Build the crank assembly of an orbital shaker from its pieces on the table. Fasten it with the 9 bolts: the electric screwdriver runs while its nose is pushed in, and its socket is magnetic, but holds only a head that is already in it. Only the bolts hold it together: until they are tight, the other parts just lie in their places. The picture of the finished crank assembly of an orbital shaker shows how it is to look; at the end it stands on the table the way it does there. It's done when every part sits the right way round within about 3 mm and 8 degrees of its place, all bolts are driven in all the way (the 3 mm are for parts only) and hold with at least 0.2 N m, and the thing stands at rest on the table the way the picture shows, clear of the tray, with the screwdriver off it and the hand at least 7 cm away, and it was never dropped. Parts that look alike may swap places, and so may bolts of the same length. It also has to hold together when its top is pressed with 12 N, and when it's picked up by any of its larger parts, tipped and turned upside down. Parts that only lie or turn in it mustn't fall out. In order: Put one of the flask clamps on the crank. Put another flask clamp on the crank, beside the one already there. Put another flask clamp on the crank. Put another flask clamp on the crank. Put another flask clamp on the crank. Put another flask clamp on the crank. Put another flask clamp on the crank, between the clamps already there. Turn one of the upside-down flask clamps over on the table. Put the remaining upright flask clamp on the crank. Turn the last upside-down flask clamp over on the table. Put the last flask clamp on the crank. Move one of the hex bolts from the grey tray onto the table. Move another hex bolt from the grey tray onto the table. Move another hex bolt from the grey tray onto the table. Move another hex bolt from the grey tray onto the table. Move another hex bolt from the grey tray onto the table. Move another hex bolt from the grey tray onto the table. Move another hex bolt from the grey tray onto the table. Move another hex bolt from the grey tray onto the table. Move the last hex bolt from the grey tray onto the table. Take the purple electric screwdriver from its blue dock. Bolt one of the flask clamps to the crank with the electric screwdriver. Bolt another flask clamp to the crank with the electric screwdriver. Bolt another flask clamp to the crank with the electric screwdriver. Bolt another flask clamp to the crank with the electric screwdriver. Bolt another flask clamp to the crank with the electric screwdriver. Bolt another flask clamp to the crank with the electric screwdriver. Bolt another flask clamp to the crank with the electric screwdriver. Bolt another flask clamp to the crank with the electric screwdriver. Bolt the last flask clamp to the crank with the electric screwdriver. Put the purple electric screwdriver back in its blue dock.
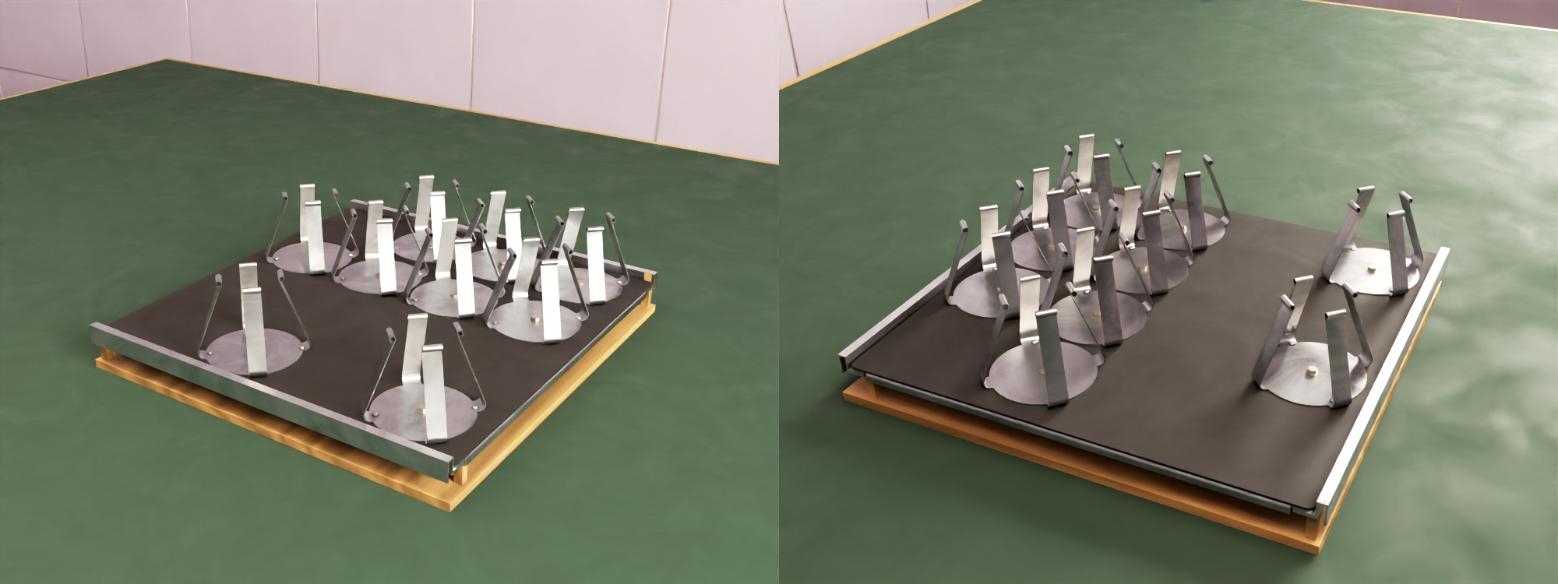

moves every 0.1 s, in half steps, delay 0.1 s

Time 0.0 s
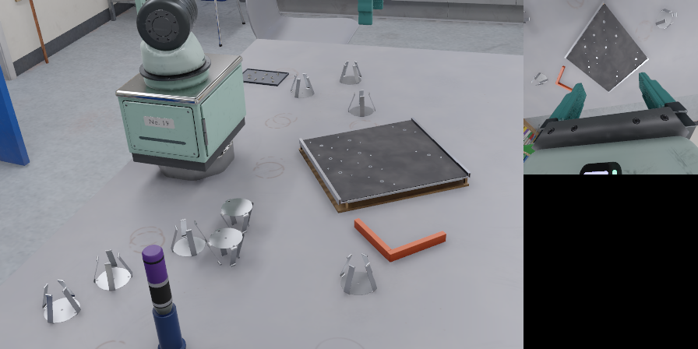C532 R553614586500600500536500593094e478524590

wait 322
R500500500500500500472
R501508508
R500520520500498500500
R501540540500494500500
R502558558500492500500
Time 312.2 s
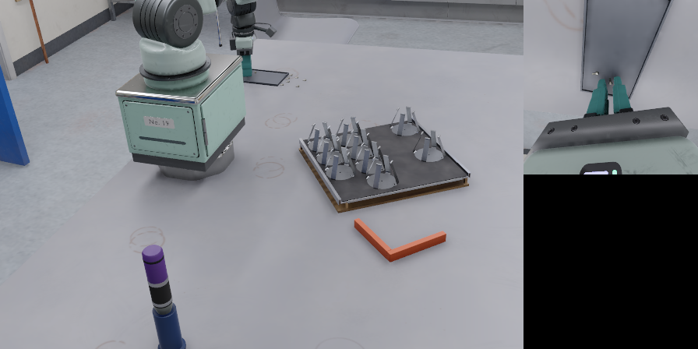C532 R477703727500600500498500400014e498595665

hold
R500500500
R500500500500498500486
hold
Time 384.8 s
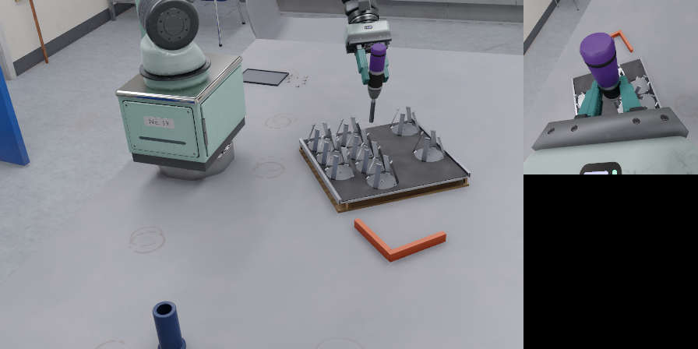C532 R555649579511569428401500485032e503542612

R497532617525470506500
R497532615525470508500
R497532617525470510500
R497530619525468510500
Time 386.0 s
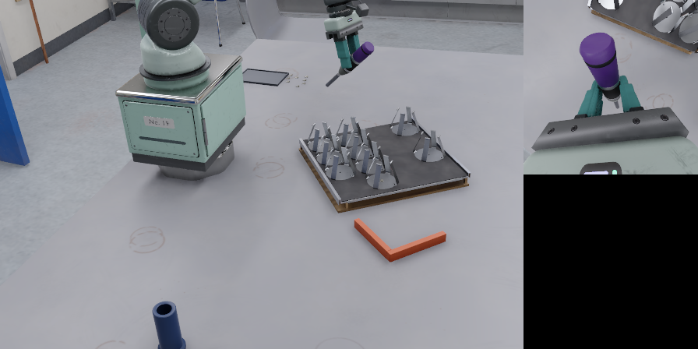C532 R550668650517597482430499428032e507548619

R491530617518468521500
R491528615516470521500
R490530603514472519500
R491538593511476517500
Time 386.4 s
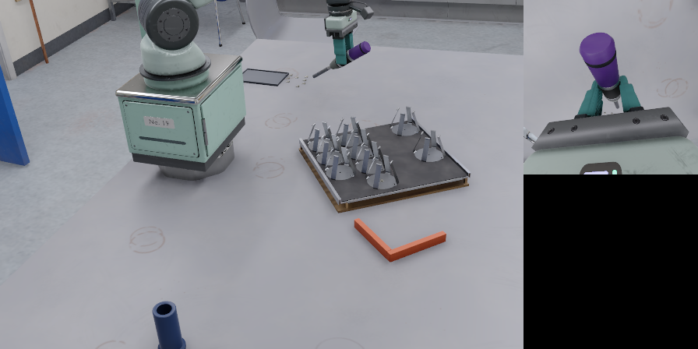C532 R548674674505600496448499415032e515560622

R493548571509480515500
R495552542507488510500
R496552522504494504500
R497542510
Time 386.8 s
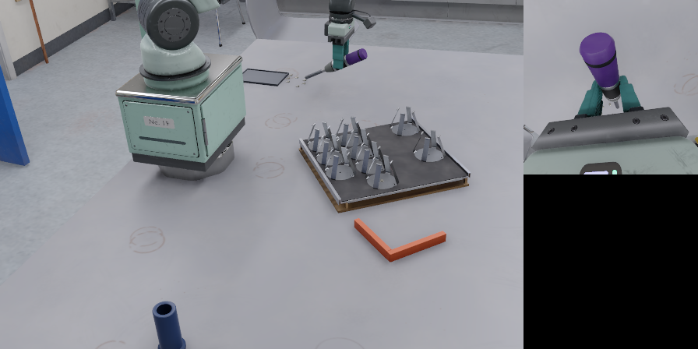C532 R547684687496600502459500409032e521575627

R498528504500498500500
hold
R500502498
hold
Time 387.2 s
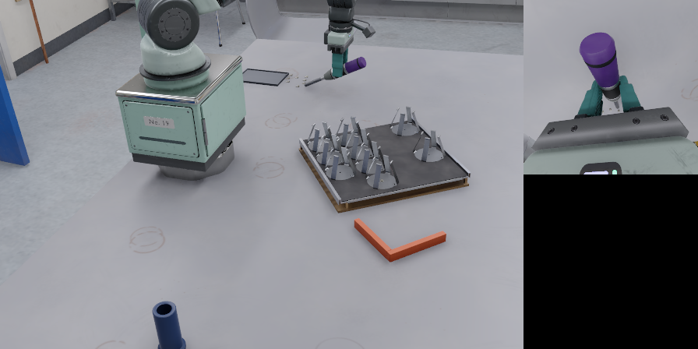C532 R546690688496600502460500408032e522580629

hold
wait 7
R500504500502500504500
R498512502505500510500
R496520502507500515500
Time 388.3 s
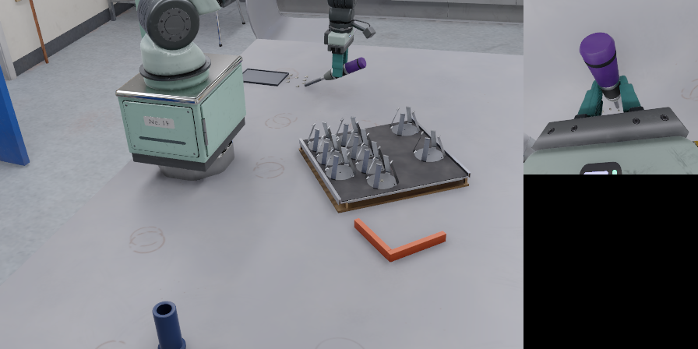C532 R546690687494600503460500408032e522580628

R494524502507500517500
R494520502507500515500
R492514503505500510500
R490508503502502506500
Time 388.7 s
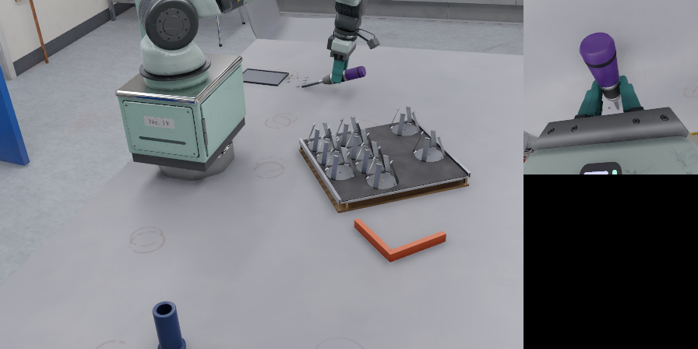C532 R545695688482598508460500408032e527589624

R490502503
R492500503500500498500
hold
hold
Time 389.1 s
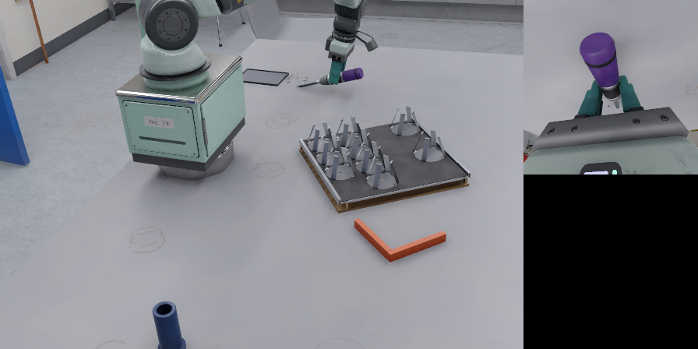C532 R543695689482598509460500409032e527589624

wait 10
R498500500
R496500500
R494500500
R492500503
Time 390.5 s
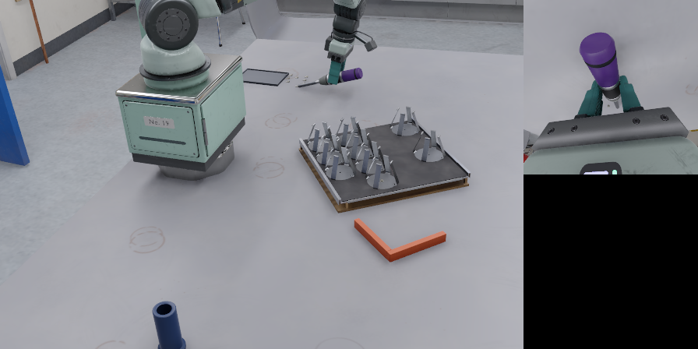C532 R543695689481598509459500409032e527588624

R486500505
R483498507
R481498510
R479498510
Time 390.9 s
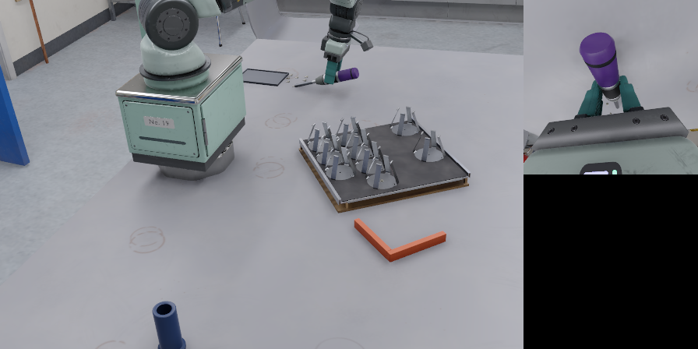C532 R540695689482598508459500409032e526587625

R479498510500500500500
R481498510
R481498510
R481498510
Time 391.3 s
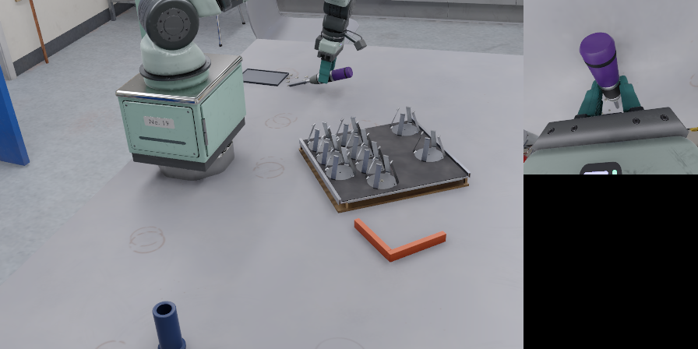C532 R535695692482598508460500409032e525586627

R481498510
R481498508
R485500507
R488500507
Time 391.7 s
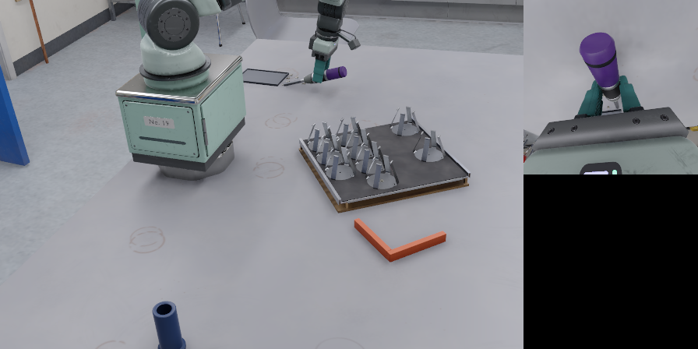C532 R531695693482598508460500409032e524585629

R492500505
R494498504
hold
hold
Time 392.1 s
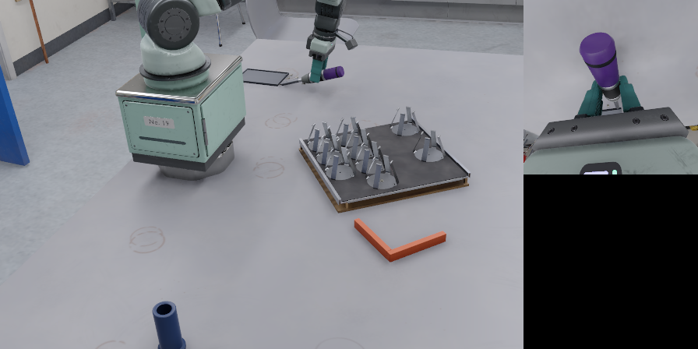C532 R530695694482598509460500409032e523585630

hold
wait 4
R502496498
R506492496498500496500
R512482495495500492500
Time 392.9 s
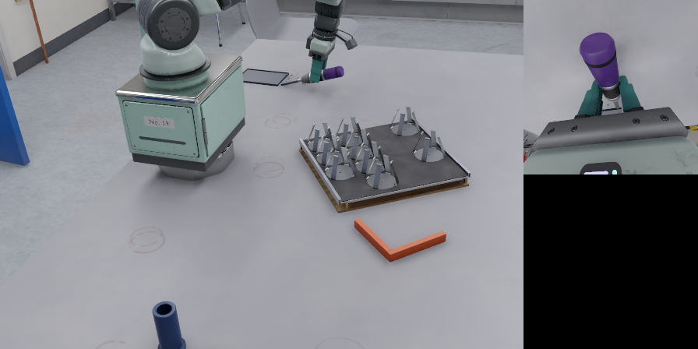C532 R530695694482598508460500409032e523584630

R512468495493500485500
R510454495490500477500
R510446495486500469500
R510444495486500469500
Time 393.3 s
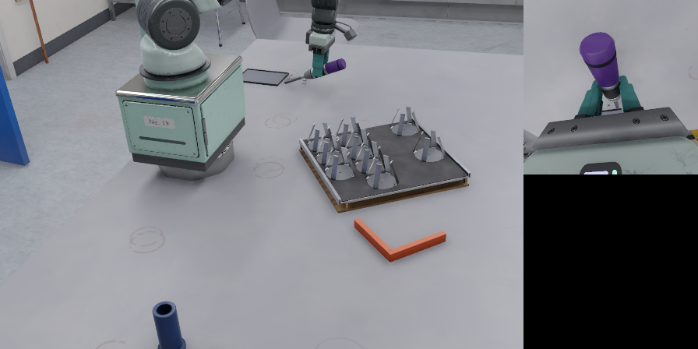C532 R532690693492600504459500409032e519576633

R508454497488500475500
R506472496493500487500
R504486498
R502494500500500498500
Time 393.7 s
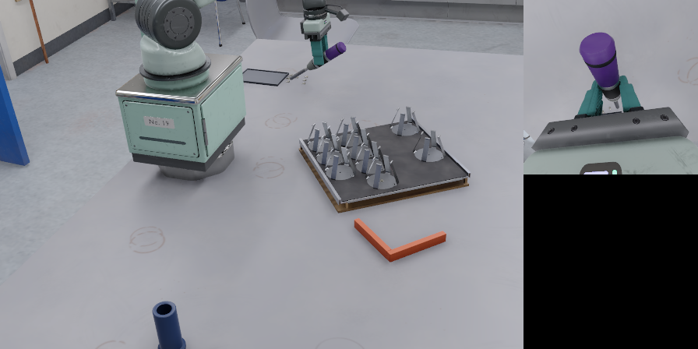C532 R534681692509599496460500409032e510566639

hold
hold
hold
hold
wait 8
